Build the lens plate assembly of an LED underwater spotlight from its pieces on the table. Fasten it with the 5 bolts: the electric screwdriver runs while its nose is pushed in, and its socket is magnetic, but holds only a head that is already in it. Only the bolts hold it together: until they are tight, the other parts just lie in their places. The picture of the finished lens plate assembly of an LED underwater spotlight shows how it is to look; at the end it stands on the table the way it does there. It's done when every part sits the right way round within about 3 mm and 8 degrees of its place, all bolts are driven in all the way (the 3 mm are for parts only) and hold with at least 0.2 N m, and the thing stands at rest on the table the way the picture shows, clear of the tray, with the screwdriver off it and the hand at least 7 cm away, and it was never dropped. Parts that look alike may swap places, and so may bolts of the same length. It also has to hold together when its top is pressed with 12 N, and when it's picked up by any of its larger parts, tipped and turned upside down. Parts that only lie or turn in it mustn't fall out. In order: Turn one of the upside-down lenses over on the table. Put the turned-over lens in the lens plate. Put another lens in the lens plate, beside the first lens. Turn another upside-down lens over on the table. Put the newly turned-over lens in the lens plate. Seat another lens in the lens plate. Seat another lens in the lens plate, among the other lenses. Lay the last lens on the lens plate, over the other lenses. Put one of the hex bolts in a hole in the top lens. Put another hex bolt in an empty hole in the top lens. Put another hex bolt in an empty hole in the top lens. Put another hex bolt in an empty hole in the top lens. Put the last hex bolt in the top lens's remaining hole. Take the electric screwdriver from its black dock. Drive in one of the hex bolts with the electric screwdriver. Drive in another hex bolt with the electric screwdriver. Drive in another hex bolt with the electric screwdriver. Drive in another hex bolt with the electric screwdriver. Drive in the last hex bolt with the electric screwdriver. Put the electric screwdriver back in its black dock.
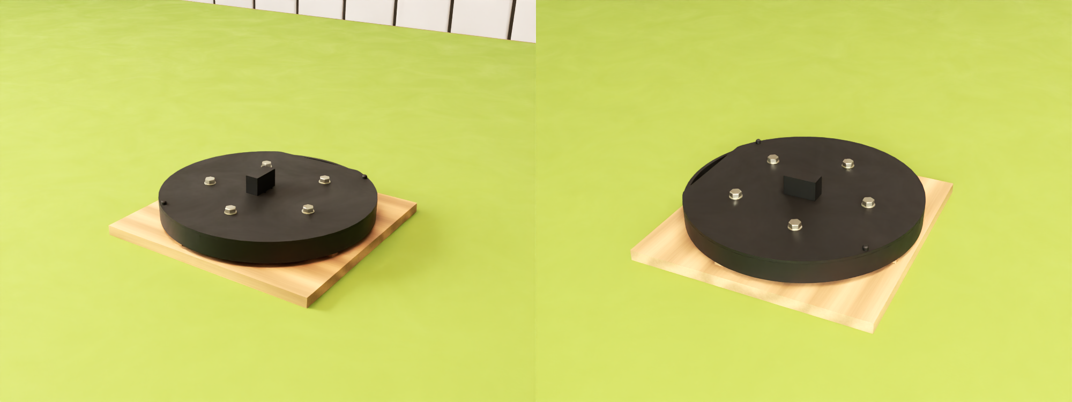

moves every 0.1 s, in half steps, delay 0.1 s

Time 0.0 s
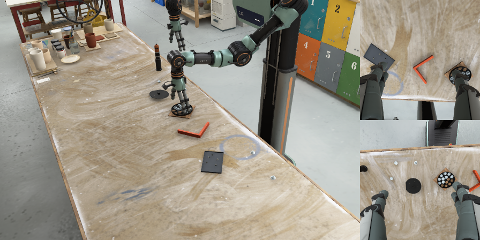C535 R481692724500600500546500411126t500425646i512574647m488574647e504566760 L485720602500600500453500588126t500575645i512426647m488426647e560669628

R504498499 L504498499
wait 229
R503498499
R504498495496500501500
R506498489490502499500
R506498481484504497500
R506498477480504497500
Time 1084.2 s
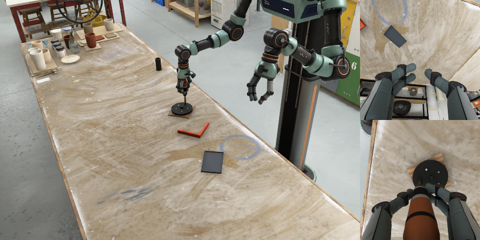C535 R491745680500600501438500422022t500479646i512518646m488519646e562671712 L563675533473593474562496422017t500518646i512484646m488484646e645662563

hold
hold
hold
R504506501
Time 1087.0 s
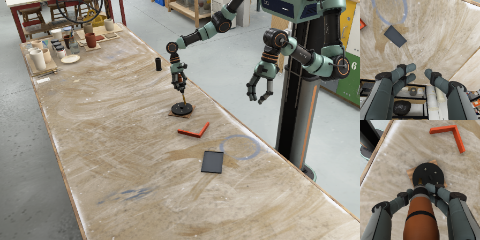C535 R486745690519591462436482425022t500479646i512518646m488519646e548663727 L563675533473593474562496422017t500518646i512484646m488484646e646662563

R502494501502500501500
R503492499504500501500
R506488494508500503500
R510484489513500506500
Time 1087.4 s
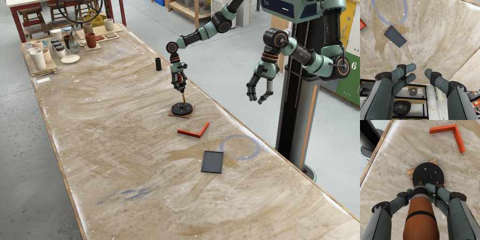C535 R486745690518591463437482425022t500479646i512518646m488519646e548663727 L563675533473593474562496422017t500518646i512484646m488484646e646662563

R511480485516500509500
R511478485516500509500
R508478484516500508500
R504480480518500508500
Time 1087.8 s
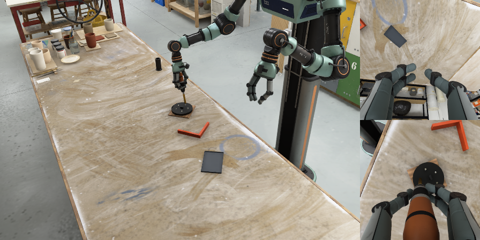C535 R487742688513595473437487423022t500479646i512518646m488519646e554666726 L563675533473593474562496422017t500518646i512484646m488484646e646662563

R489482471520500511500
R470484458522500511500
R452486448523500512500
R445488444523500512500
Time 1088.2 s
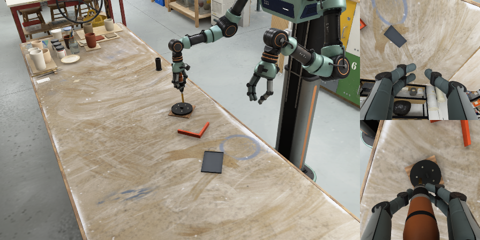C535 R485739682507599486438493422022t500479646i512518646m488519646e554667718 L563675533473593474562496422017t500518646i512484646m488484646e645662563

R454492455518500510500
R470494471511500506500
R489496490505500504500
hold
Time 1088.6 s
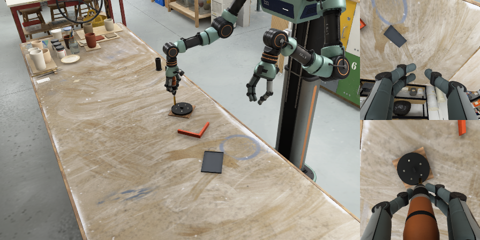C535 R475738673501600499438500422022t500480646i512518646m488519646e547662704 L563675533473593475562496422017t500518646i512484646m488484646e646662563

hold
R502496501500500500500
hold
hold
